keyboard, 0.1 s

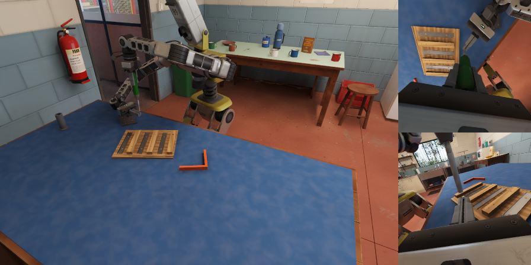R -363 639 1174, 81 5 -58, -58 0 -81, 2. L -352 439 1169, 0 100 0, 19 0 98, 28. Base. Camera 734, 0 55 84, 100 1 0

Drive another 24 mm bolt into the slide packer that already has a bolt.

R> x2 L> x28
